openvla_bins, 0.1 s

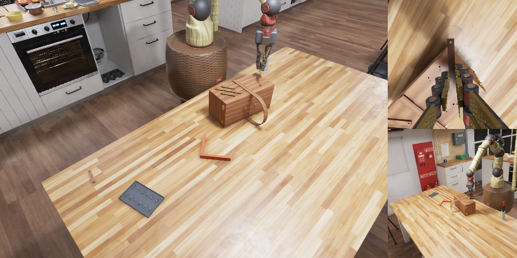R 333 -318 1252, 3 73 68, 98 12 -16, 10. Base. Camera 1587, -2 -74 -67

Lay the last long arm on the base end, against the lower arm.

122 138 124 127 125 125 0 128 128 128
